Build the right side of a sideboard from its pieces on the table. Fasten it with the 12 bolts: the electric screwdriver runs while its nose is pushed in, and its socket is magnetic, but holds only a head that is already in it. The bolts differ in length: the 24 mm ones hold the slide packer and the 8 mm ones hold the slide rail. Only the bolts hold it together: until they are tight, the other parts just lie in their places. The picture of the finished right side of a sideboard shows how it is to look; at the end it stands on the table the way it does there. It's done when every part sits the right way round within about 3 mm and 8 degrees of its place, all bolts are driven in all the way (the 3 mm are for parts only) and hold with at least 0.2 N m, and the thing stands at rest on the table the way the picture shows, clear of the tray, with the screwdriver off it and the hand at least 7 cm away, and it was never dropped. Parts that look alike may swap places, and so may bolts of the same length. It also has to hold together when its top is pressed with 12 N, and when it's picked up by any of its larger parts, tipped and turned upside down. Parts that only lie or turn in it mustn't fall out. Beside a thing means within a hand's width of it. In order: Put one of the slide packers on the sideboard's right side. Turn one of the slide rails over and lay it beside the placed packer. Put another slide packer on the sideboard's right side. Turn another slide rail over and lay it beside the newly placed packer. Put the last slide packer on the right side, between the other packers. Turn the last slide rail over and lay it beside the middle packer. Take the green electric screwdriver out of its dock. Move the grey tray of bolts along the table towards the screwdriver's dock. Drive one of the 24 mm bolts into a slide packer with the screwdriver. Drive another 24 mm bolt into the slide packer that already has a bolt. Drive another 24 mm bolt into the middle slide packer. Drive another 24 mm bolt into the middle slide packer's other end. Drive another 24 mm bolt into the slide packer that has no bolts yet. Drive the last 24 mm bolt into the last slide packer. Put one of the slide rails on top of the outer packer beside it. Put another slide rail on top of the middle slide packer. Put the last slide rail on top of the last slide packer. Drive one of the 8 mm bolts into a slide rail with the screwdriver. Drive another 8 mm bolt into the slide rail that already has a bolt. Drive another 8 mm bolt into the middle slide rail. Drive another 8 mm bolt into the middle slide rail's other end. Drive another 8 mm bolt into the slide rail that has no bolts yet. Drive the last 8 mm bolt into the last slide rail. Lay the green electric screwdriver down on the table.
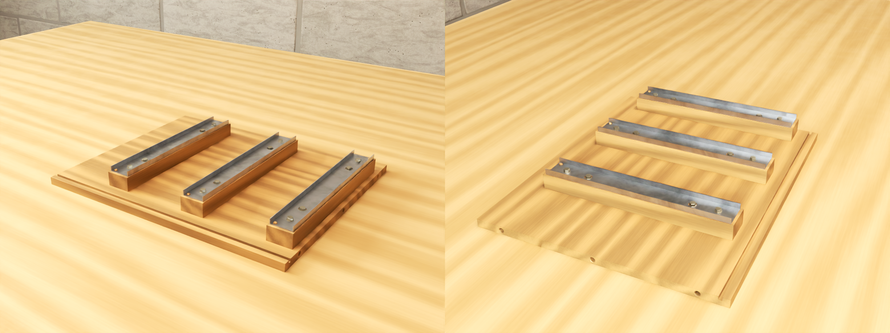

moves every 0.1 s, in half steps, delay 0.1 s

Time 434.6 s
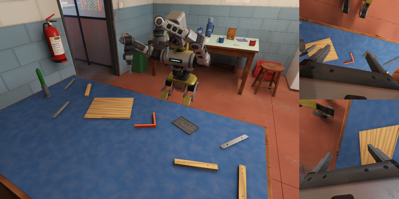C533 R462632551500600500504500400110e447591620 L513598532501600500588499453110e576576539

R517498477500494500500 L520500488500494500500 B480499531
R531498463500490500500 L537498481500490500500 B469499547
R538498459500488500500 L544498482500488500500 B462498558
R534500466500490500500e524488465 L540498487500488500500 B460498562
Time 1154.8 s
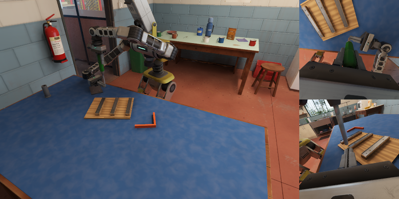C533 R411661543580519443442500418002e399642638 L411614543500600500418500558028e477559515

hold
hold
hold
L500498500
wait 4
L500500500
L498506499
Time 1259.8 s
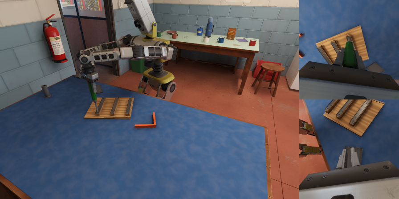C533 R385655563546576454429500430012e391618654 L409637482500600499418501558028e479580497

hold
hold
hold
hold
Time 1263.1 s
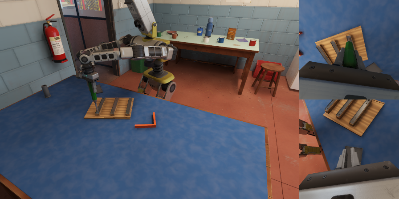C533 R385655563546576454429500430012e391618654 L409637482500600500416500554028e480580497

L500484500
hold
hold
hold
hold
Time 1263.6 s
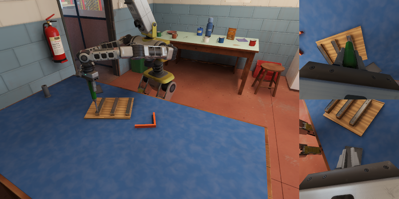C533 R385655563546576454429500430012e391618654 L409635482500600500416500554028e479579498

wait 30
R500500500500500500505
R506494492495500496500 L500484503
R518484482488498487512 L502464504
R533470465480494475500 L505458528
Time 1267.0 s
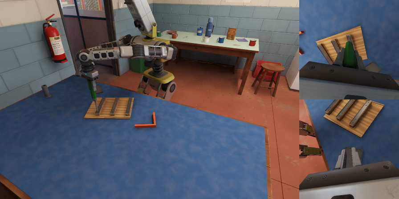C533 R386654562548574452429500429029e391618654 L409633483500600500416500554028e479578498

R546458450470490464513 L509466563
R555450439463488458500 L514478588500502500500e523454498
R556446437461490453512 L519486598
R555446439462490455500 L521492599501504498500
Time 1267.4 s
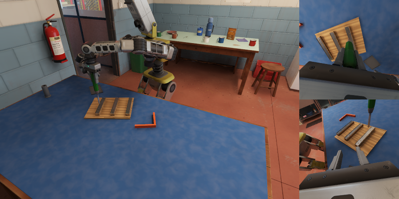C533 R396644551568544442435502424054e391625648 L411627497500600499416500555028e483571497

R551446441461490456506 L518492599
R543454450467492461500 L516492598500502500500
R531466463476494472500 L515490600500504500500
R518480479485496484500 L513492587
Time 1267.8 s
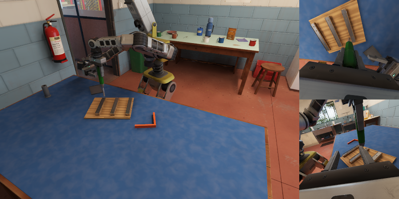C533 R406634539580506441441501419060e394636637 L415625519500600499418501557028e485564500

L511494564
L507496538
R502500501 L503498515
hold
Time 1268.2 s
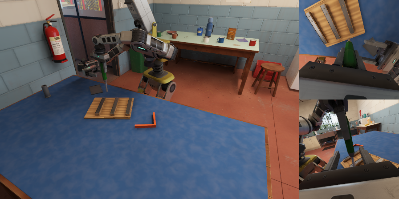C533 R408632537581499442442500419060e396639633 L417625531500600499418501557028e483561504

hold
hold
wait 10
R505500497
R516500487501498498500
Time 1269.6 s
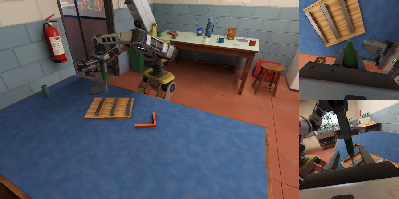C533 R408632537581500442442500419060e396639633 L417625531500600499418501558028e483561504

R528502479501498498494e499502489
R536500473
R538500474501500498488
R534500476
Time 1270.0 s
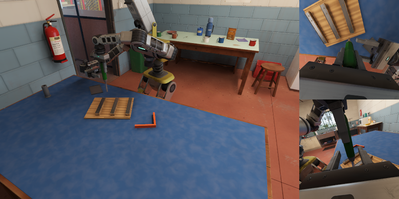C533 R415632532582499443443501418048e396640631 L417625531500600499418501558028e483561504

R526500482500500500500
hold
hold
R500500500500500500488
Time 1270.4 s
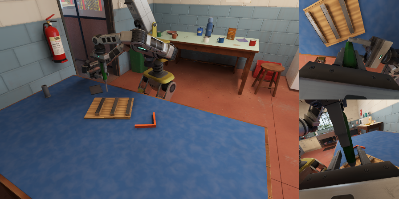C533 R419632529582499443443501418048e397641629 L417625531500600499418501558028e483561504

R500500500
R500500500500500500464
hold
hold
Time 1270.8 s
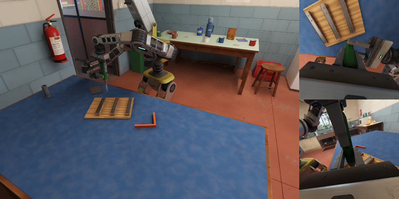C533 R419632529582499443443501418028e397641629 L417625531500600499418501558028e483561504

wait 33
L500500500500500500522
L500498500500502500500
L502492501
L502472501
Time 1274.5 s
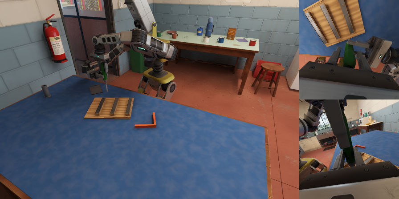C533 R419632530582500443443501418028e397641629 L417624531500600499419501558050e483561504

L502448501
L502422501
L509412492499506502500
L527424471499522504500
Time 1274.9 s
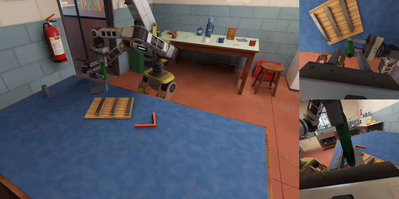C533 R419632530582500443443501418028e397641629 L417611531500600499419500559050e484557506

L548450449501536508500e563476454
L561484434501546511500
R496496502 L565506430500554513500
R482488511 L568514429498556512500
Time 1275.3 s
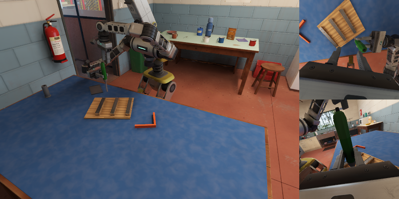C533 R419632530582500443443501418028e397641629 L428603519493600500440495580050e497553497

R462484520505502504500 L570512431498554512500
R441494526517506511500 L570510431498554512500
R428514520528512519500 L570512431498554512500
R430538508539516528500 L568512432499554510500
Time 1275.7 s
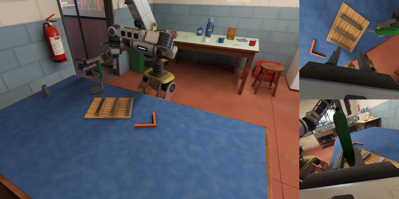C533 R409631534580509440440505420028e394637632 L444605504484599504478493597050e518560482

R435554500545520533500 L570512431499556510500e591544473
R433558498547522535500 L570512431500556513500
R432558500550522534500 L571512432500554513500
R431556501550520534500 L571512432498554512500
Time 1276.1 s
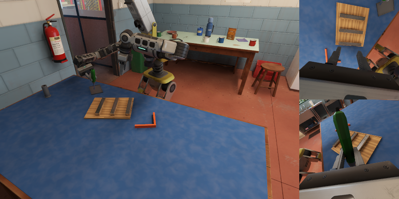C533 R394643534563549440426514434028e389627633 L459608489478597512520493598050e538570475

R432556503550520534500 L571512432498556512500
R431556504548520536500 L571512432498556512500
R431554504547520535500 L566510438498550512500
R430552506548522533500 L551508452499540507500e533514507
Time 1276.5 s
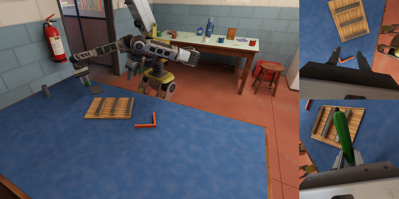C533 R379656535537583458414514451028e385619626 L475611474476595521558497581050e554581475

R431550507550520534500 L533506468499528504500
R431548507548520536500 L514502483
R439546506542518531500
R458546506530512523500
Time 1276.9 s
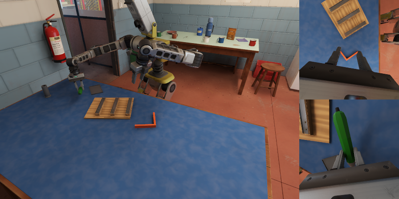C533 R363667536509599488405505470028e385614612 L481612468476594524571500570050e559583476

R478546505518506513500
R493546502
R500542500502500501500
R500532500
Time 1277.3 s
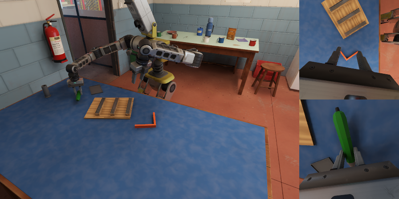C533 R359677537501600500403500475028e387615603 L481612468477594524571500571050e559583476

R503522500
R503516500
R502512501
R500506500
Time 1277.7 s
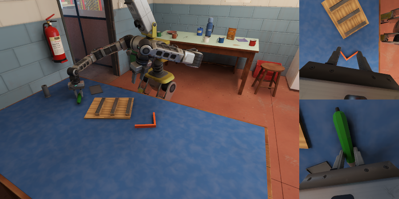C533 R359683537500600500403500475028e388618603 L481612468477594524571500571050e559583476

hold
hold
hold
R501500498498500499528
R501498498
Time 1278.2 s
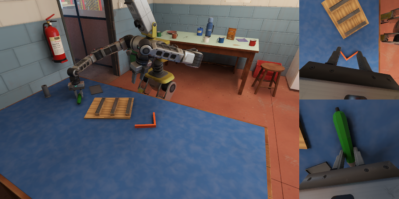C533 R359683537500600500403500475028e388618602 L481612468477594524571500571050e559583476

R500494500
R500478500
R500458500
R498434499
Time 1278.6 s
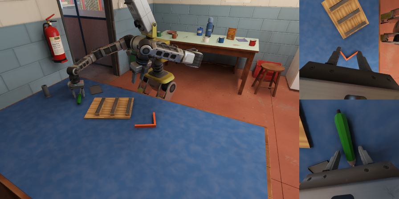C533 R359679537501600499403500475056e388617603 L481612468477594524571500571050e559583476

R498414499
R500404500
R502402501
R503404500
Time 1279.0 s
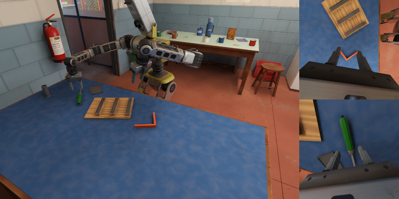C533 R359660537501600499403500475056e385610604 L481612468477594524571500571050e559583476

R501408498
R500426500
R500448500
R500474500 L498500499
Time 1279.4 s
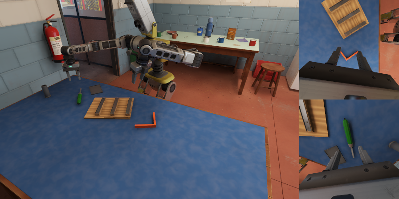C533 R359642537501600499403500475056e384601603 L481612468477594524571500571050e559583476

hold
hold
hold
hold
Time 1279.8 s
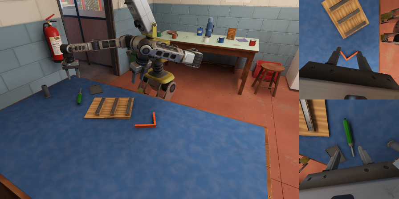C533 R359640537501600499403501475056e385600603 L481612468477594524571500571050e559583476

hold
hold
hold
hold
